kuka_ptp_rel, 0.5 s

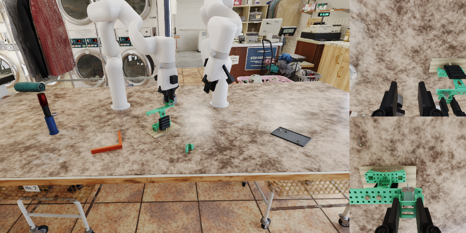R joints 101 -3 -49 129 -2 53 13, 333 11 167, -1 0 -100, -64 77 0, 23. L joints -32 -22 39 132 25 79 35, 381 209 231, -21 -17 -96, 63 -77 0, 29. Camera 1271 55 525, -89 -2 -45, 0 100 -3

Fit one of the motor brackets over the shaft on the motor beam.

R: PTP_REL {A1 -0.13, A2 0.78, A3 0.03, A4 0.51, A5 0.72, A6 -1.02, A7 -0.53}
R: GRIP(0.4)
